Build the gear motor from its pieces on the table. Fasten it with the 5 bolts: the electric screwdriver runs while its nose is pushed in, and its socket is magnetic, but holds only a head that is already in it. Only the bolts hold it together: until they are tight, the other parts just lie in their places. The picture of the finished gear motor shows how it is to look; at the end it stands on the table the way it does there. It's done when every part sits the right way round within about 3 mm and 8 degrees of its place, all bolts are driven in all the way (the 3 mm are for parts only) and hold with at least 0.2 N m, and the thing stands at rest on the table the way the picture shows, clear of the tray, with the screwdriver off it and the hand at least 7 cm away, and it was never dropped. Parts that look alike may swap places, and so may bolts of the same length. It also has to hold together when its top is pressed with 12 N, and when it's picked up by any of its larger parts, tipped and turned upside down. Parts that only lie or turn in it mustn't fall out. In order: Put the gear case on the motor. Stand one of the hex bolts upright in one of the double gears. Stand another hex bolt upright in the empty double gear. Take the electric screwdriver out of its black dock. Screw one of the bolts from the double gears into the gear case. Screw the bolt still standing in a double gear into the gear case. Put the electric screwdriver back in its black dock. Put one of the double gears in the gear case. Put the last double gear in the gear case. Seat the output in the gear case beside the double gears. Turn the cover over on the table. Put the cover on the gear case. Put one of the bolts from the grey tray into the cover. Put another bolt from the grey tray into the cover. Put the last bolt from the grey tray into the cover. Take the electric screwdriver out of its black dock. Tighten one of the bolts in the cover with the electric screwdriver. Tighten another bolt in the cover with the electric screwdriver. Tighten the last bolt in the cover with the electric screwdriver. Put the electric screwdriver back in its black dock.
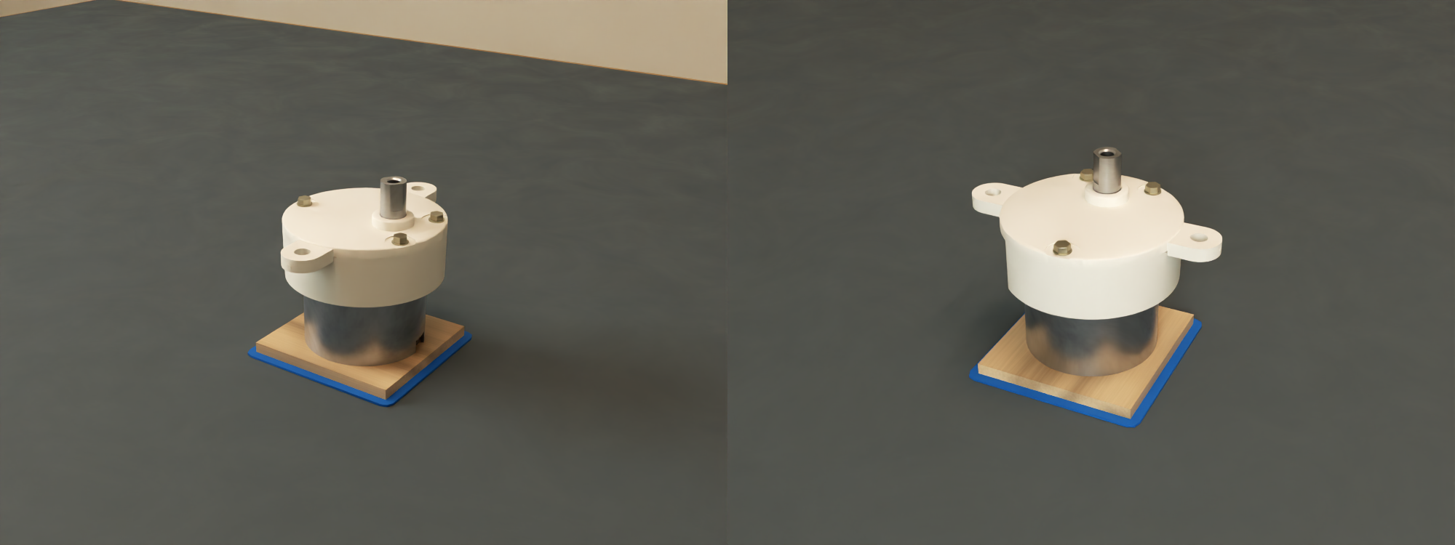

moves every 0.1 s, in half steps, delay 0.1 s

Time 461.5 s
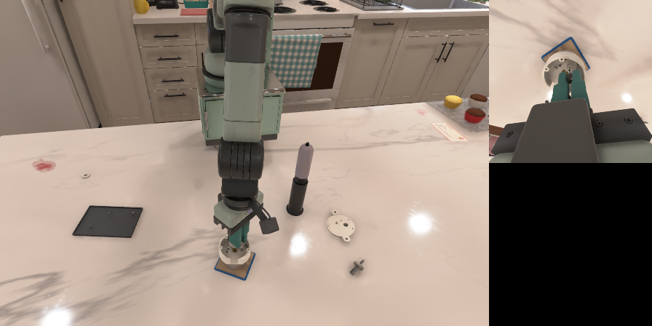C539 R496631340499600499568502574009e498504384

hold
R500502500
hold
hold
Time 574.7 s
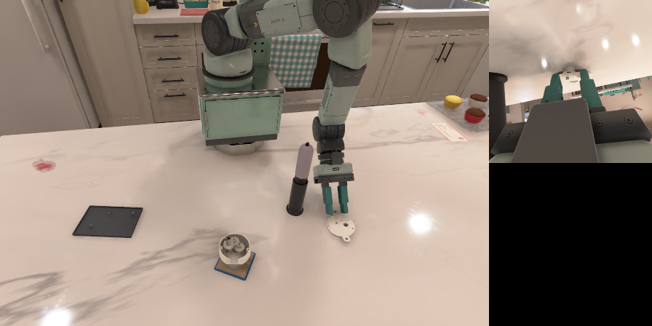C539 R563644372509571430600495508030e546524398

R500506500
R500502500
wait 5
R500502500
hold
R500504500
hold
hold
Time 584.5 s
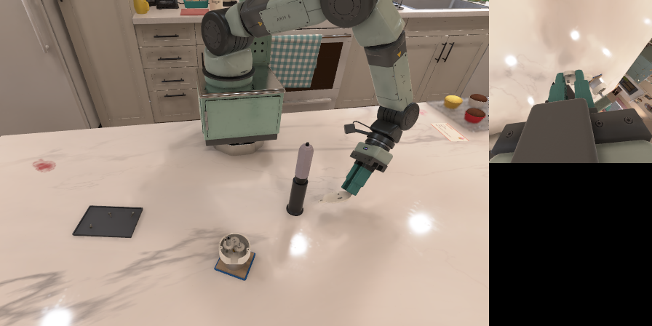C539 R569630379452575455511454412017e550519404

R508492505479532488500
R511492507479530488500e512506510
R511492507477528489500
R508494505476528487500
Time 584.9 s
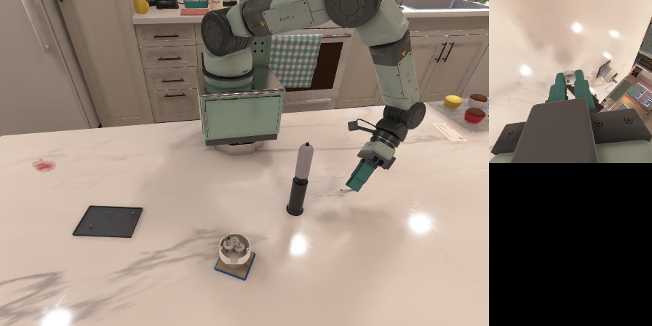C539 R571628380447572455484439422017e553520407

R508494505476528487500
R508492505476528485500
R509494507476526485500
R510494505476526485500
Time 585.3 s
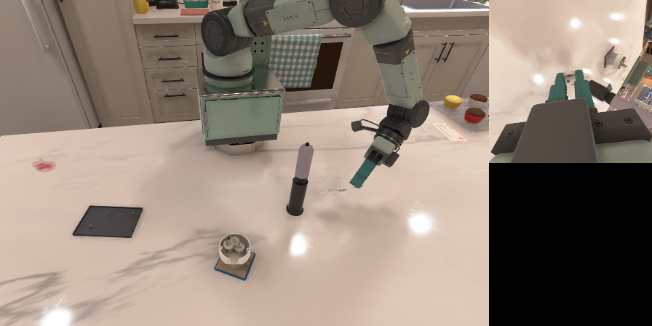C539 R573626382445569453465430437017e556520410

R510494505475524484500
R510494505475524484500
R508494505475524484500
R508494505474524482500
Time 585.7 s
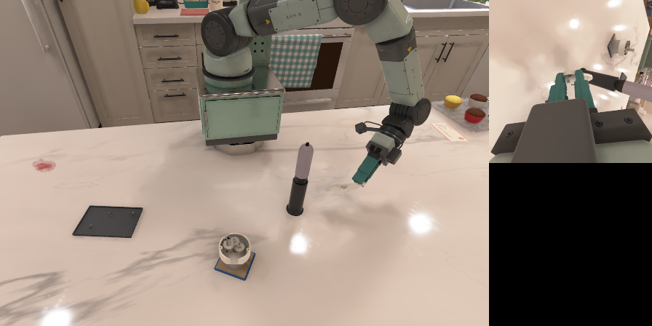C539 R575625383444567451447426459017e559520414

R511494507472522480500e510500516
R510494505474520482500
R510496505474520482500
R510496505474520480500
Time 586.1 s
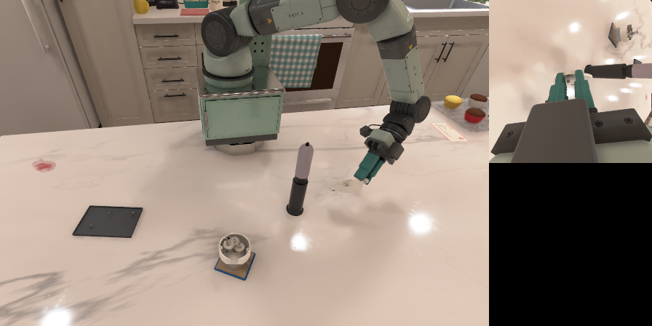C539 R577624384445564447432429484017e561520418

R510496505474518480500
R510494505475516477500
R510496505475516477500
R510496505473518478500
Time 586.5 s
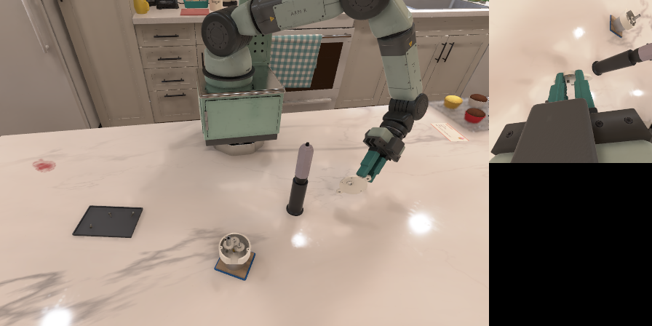C539 R579623385448562441420440507017e563520423

R512496504475516477500
R512496504474516475500
R512496504474514475500
R510496505474514475500
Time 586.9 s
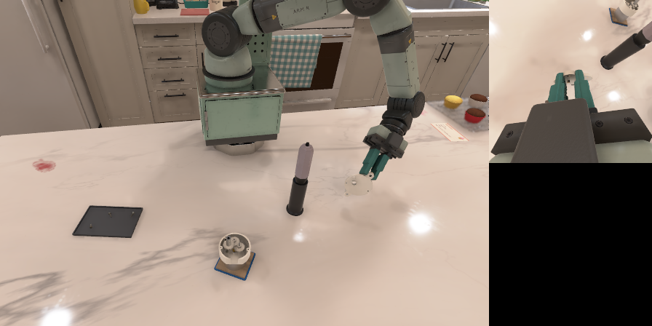C539 R582622386452558435413461530017e566520429

R510496505473514473500
R510496505475514473500
R510498505476512475500e507502519
R510500505479510478500
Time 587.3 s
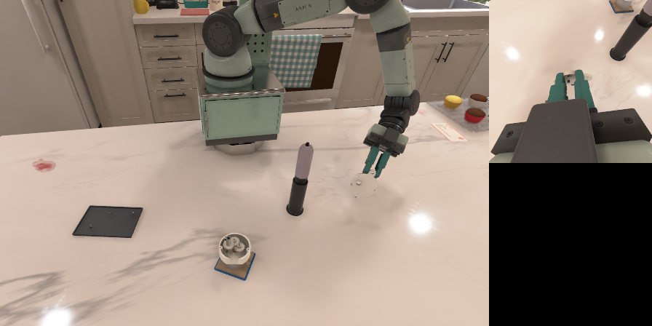C539 R584621387455555430411483543017e568520433

R511504507482508481500
R510510505488504485500
R505520502493502492500
R502520499
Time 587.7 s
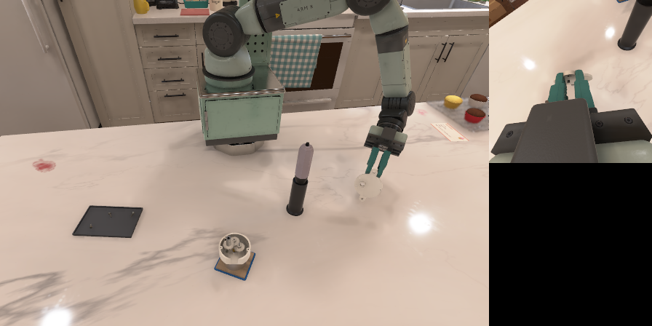C539 R586623388459553426412500548017e569521437

R501510502
R501502502
hold
hold
hold
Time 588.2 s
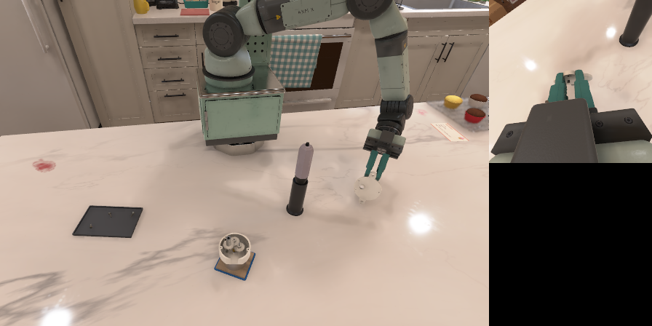C539 R586625388459552425413500548017e570524437

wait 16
R500504500
R500510500
R500512500
R500508500
R504506505
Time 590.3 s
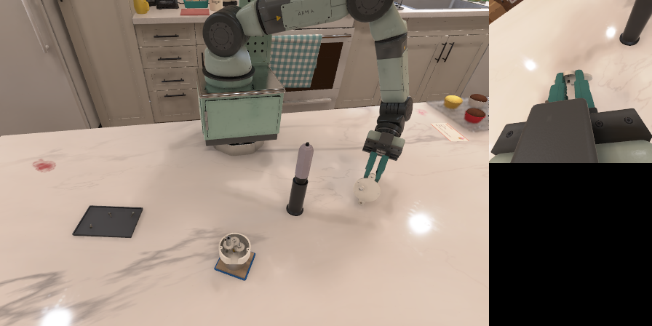C539 R586627388459552425413500548017e571525437

R507506514
R513510523507500495500
R516512528519500489500
R517516530528500484500
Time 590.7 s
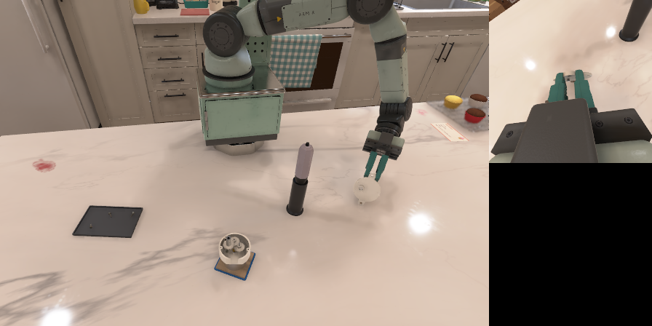C539 R588628392459555427413500549017e571525438

R515516531532500482500
R515518531532500482500
R516520528532500482500
R516522526531500485500
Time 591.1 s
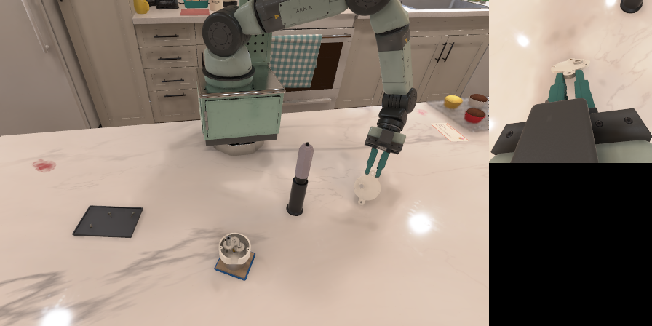C539 R591631397467572439413500549017e568520434

R515522524531500485500
R513524523532500482500
R512526521532500482500e473494448
R511528517530500483500
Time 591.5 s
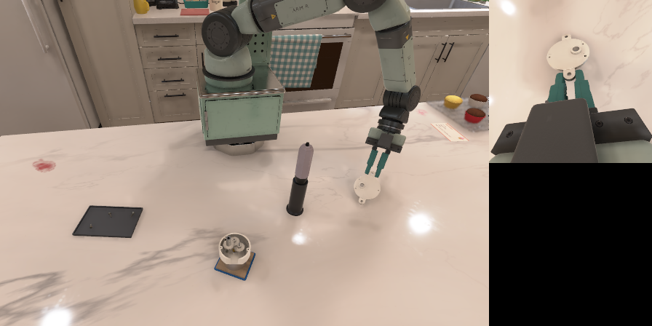C539 R594636403476587458413500549017e563517426

R508530516530500483500
R507528512530500483500
R505526509531500485500
R505524507531500485500
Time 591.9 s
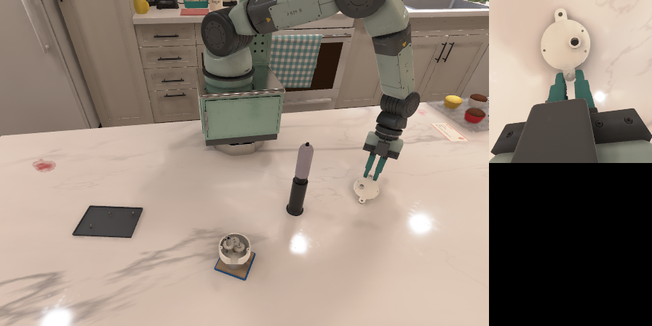C539 R597643407490598481413500549017e556519412

R502522506530500483500
R501514504522500486540
R501506502512500493540
R500500500504500499540
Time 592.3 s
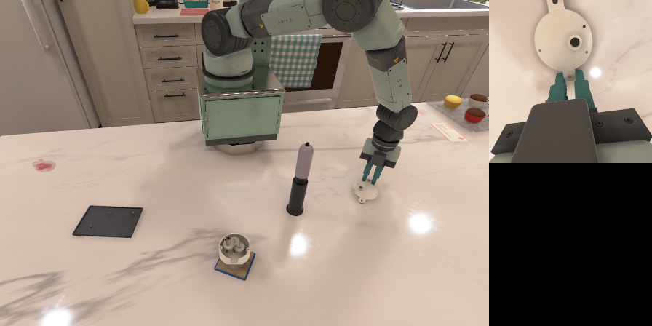C539 R597646408500600499413500549018e550522402

R497500499500500500540
R497500499500500500540
R500500500500500500533
hold
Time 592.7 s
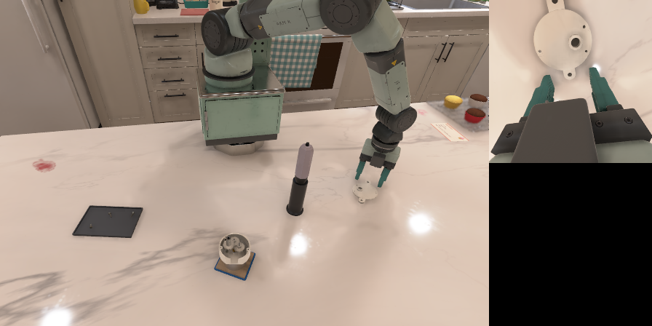C539 R597646408500600500413500549068e549522402

hold
hold
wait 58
R495500493500494500500
R490500484500488500500
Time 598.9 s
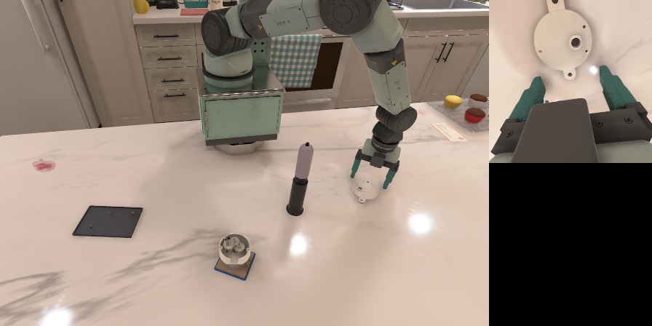C539 R597646408500600500413500549087e549522402

R485502476499480498500
R483502470499472496500
R482500468499470498500e470506468
R484498474501468497500
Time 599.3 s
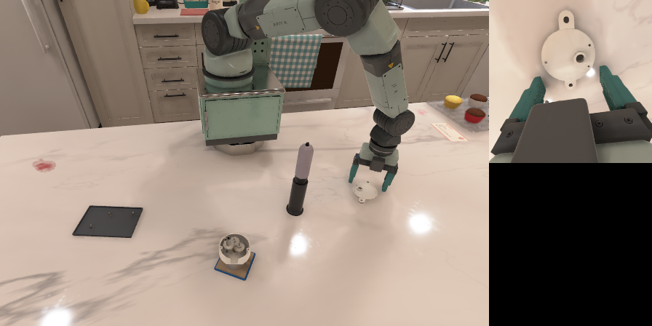C539 R594647403501600500406501535087e546522398

R486500478501466497500
R489500483499466496500
R493502488499466496500
R496500489499466496500
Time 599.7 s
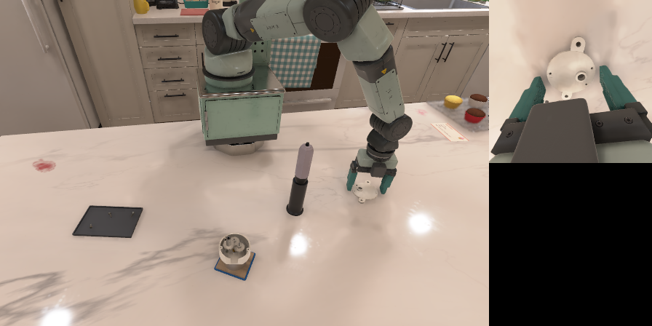C539 R591647398504600500400504508087e539523392

R497500492499470498500
R499500496499472498500
R499500498499478498500
R500500500499486498500
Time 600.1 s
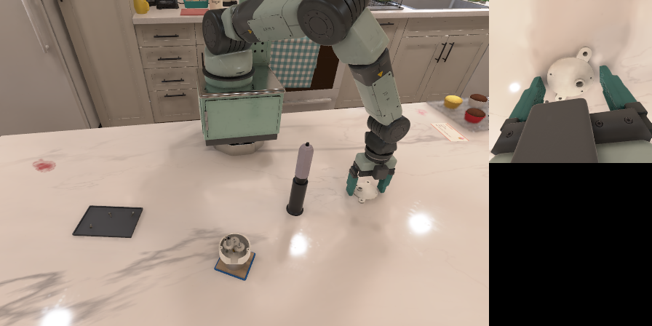C539 R591647396506600501401506486087e537524390

R500502500500492500500
R500504500
hold
hold
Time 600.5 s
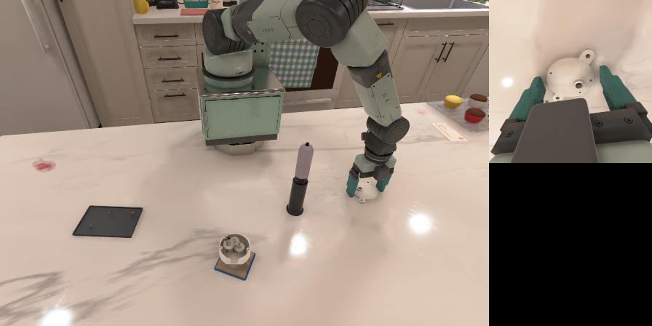C539 R591647396506600501402506481087e537524390

hold
hold
hold
R500502500
hold
R500504500
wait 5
R500504500501500497464
hold
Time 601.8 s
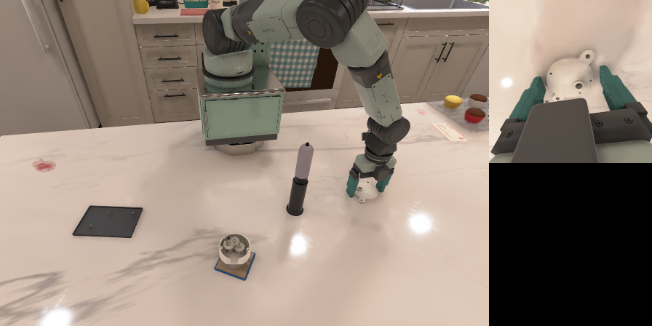C539 R591647396505600501402506481087e537525390

hold
hold
hold
hold
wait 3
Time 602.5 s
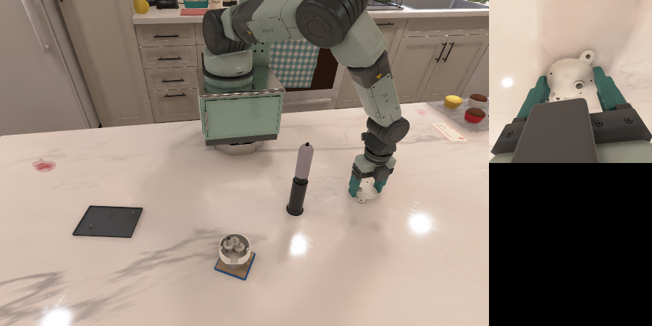C539 R590647396505600501402506481071e537525390

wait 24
R502500499
R500484500e490492495
R496462495
R485438476501498502500
R474428456
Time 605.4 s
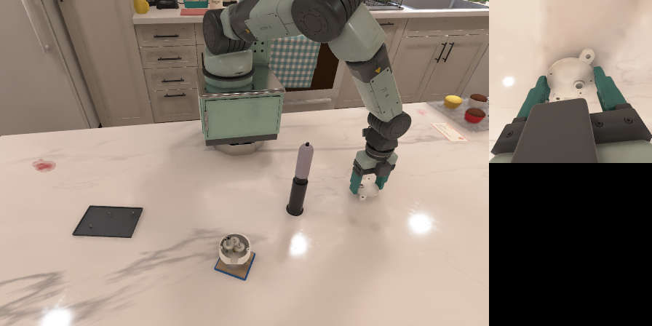C539 R590642395506600501402506480071e534522389

R459430438499496503500
R447440430499496504500e424472476
R439448424501496504500
R437456425501496504500
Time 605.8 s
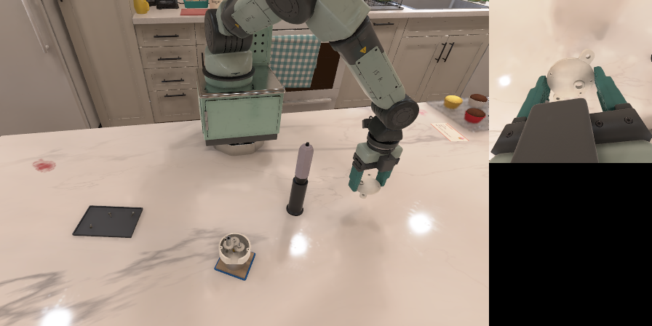C539 R580627382504600502403504478071e520513385

R430460423501494504500
R425464427501494504500
R422468430501496504500e426488490
R419470434499496504500
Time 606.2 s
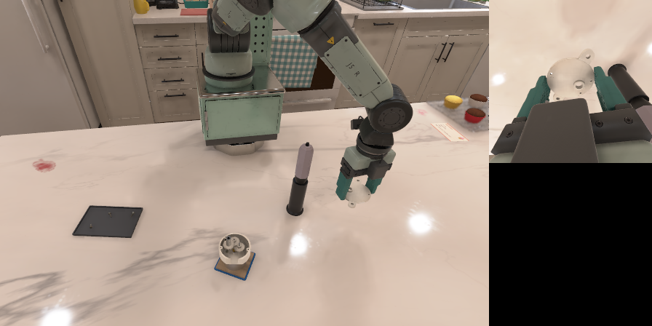C539 R563618364501600503404502474071e500509381

R416476439499496503500
R411480441501496502500e429494498
R403486443501496504500
R399490449501496504500
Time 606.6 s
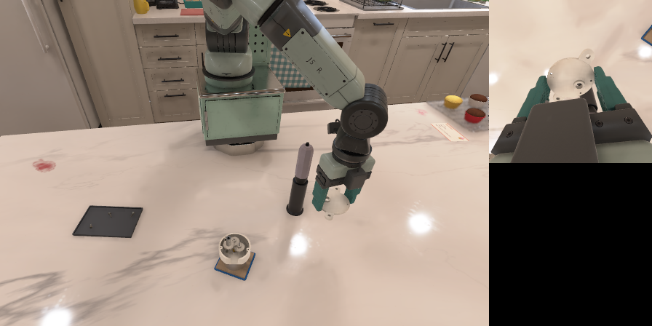C539 R546614353500600503404501471071e489507381

R399496456501496504500e434500505
R397502461501496504500
R394508464499496504500
R396512470499496503500e437508508
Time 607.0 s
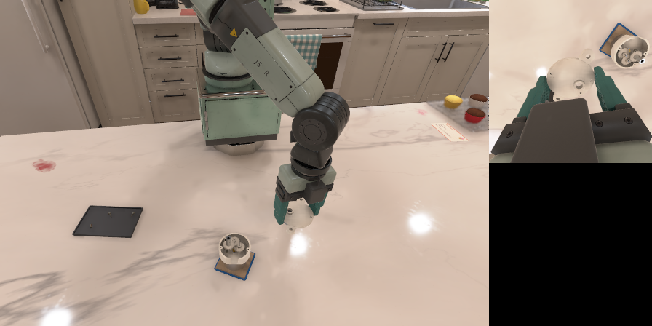C539 R524613343497600504405499468071e475507382

R396518478501496502500
R397524484501496504500
R413528489
R431530491e461518503
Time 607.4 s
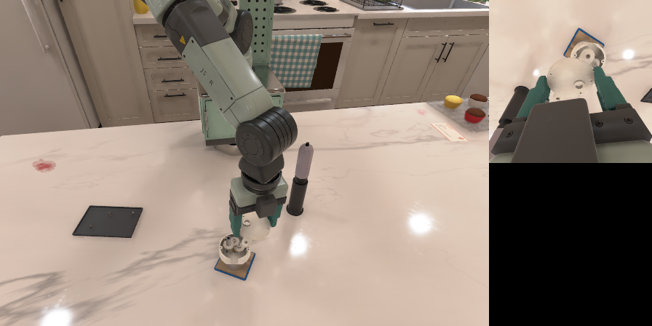C539 R502618339495600504406497465071e462509384

R460530495
R484528497
R497516499
hold
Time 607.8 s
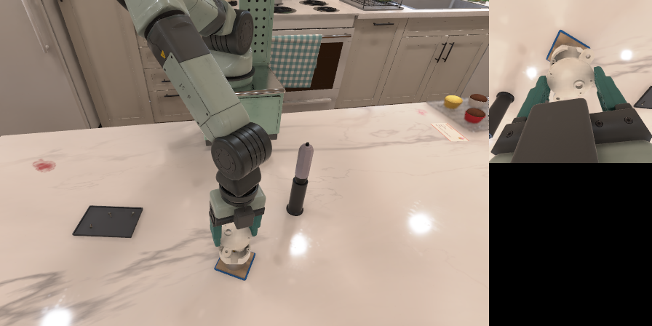C539 R495624338495600504406497465071e457513384

hold
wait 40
R500502500
R500506500
R499508498
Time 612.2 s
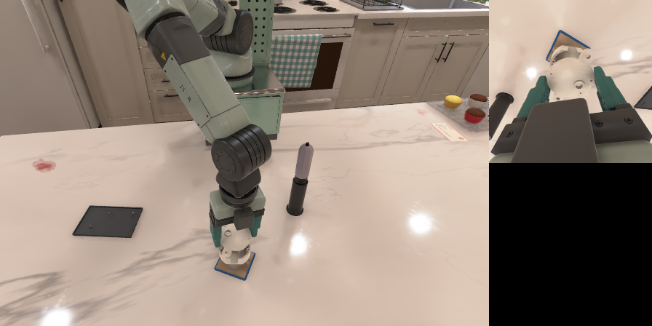C539 R495624338495600504406497465071e457513383

R499508498
R500508500
R500506500
R502504499
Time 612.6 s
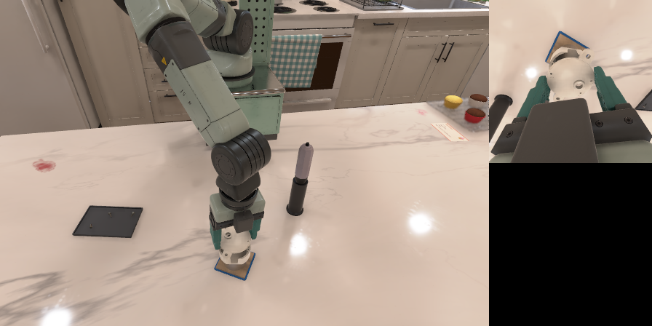C539 R494626338495600504406497465071e457515383

R502502499
hold
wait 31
R500502500
R500506500
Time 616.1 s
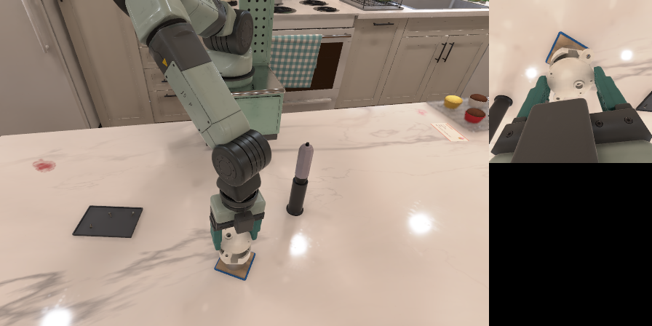C539 R495627338495600504406497465071e457515383

R499510503
R499514503
R500516500
R500514500
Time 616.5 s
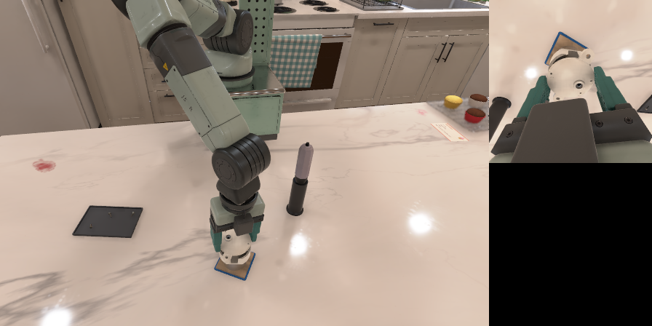C539 R495629338495600504406497465071e457517382

R500512500
R500508500
R500504500
R500504500
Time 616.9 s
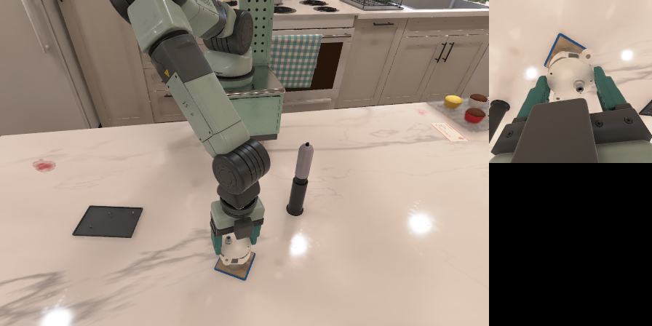C539 R495631338495600504406497465071e458518381

hold
R500502500
hold
hold
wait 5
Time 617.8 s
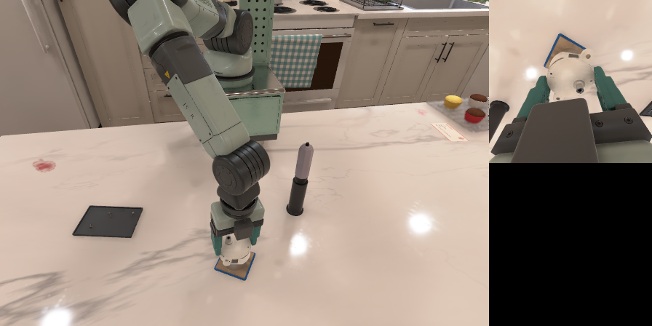C539 R495632338495600504406497465071e458518381

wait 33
R500502500
R500504500
R500504500
R500504500
R500504500500498500514
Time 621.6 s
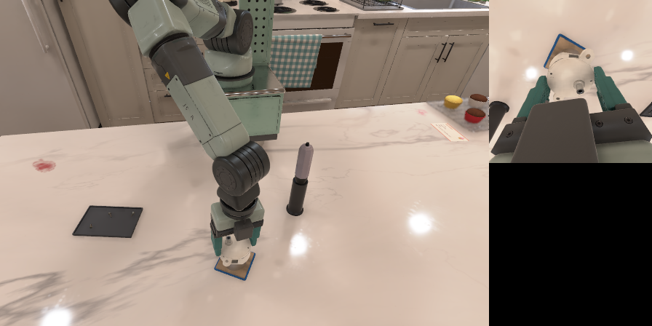C539 R495632338495600504406497465071e458518381

hold
hold
hold
hold
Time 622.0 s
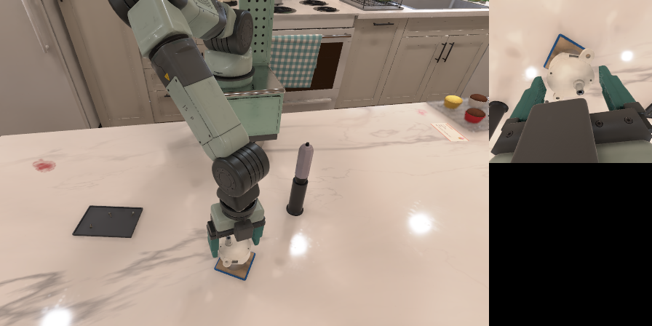C539 R495633338495600504407497464085e458519381

hold
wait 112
R500496500
R500478500e494490506
R498462501
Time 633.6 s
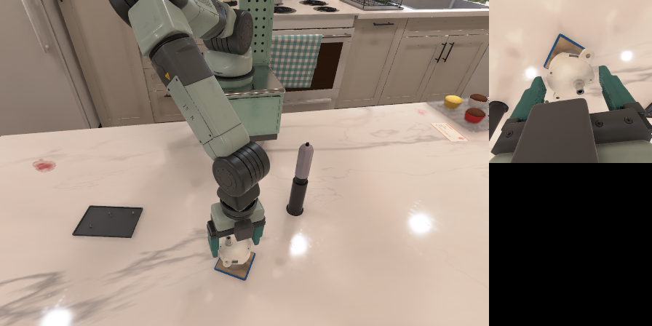C539 R495631338495600504407497464085e457518381

R490454502
R477454506503500503460
R446462515510500511460
R416472522519498517460e478490514
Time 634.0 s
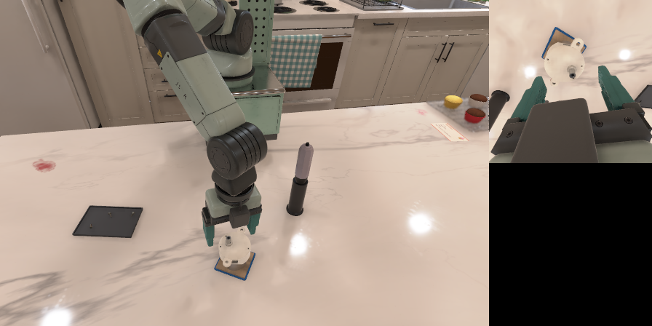C539 R491623339493600505407496464075e456513384

R399482526522498520460
R393492528525498521463
R391496528524496519500e477512506
R391500528523496517500
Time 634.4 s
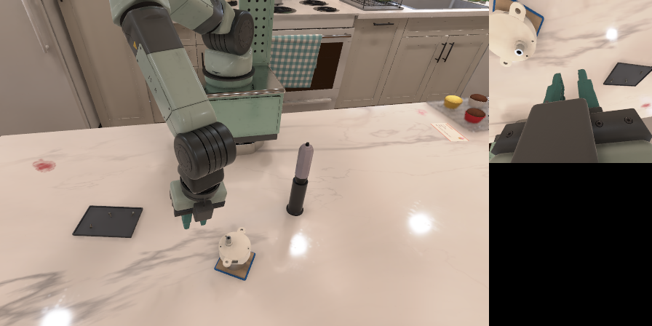C539 R466619345478595523409488460017e450512387

R393504528522496513500
R396506525521498512500
R395510527520498510500e466526506
R393514528520498508500
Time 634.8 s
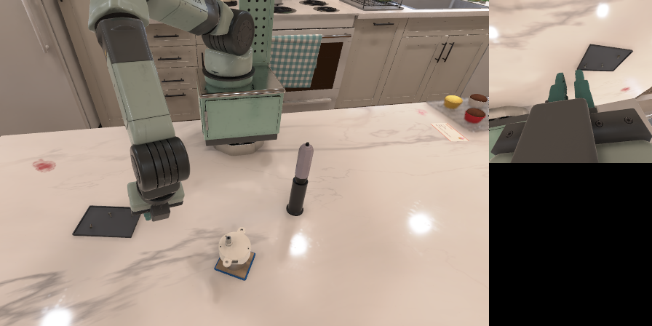C539 R443620351469588537411487457017e443516389

R396516525519498506500
R400520523518500502500
R401526525517500500500e462544507
R403532524515500499500
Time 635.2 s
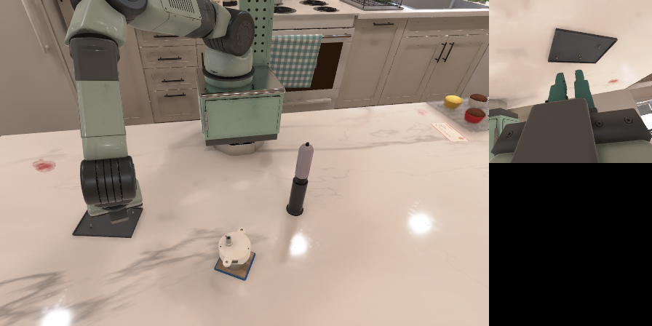C539 R421625357468581549411492455017e436524390

R408538522514500497500
R416544520514500497500
R431554516509500497500
R455554510506500498500
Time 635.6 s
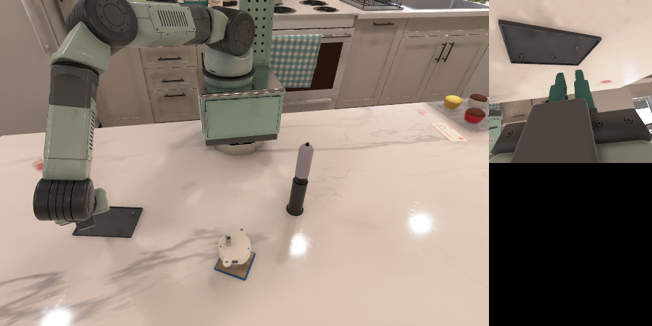C539 R405633361470577556411498454017e431534390

R480546503e491548499
R494532500500498500500
R498516501
R500504500
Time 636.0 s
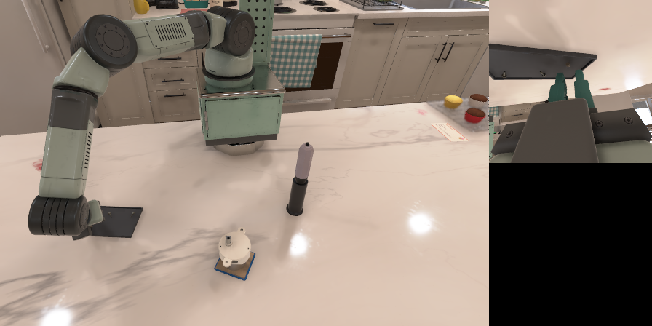C539 R401641362470576557411500454017e429544390

R502500499500500500500
hold
hold
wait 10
R500506500500502500500
